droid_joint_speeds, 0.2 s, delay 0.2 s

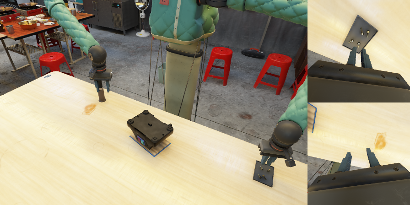R joints 90 44 -120 119 -106 64 49, 614 -163 182, 0 0 -100, 50 -87 0, 46. L joints 78 81 -118 93 -91 55 33, 548 704 63, -10 -4 -99, 35 -94 0, 15. Torso joints 850. Camera 1282 542 797, -70 -40 -60, -50 86 2

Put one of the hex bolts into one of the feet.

[0.00, 0.00, 0.00, 0.00, 0.00, 0.00, 0.00, 0.58, -0.14, -0.13, -0.01, -0.15, 0.05, -0.15, -0.03, 0.86, 0.000]
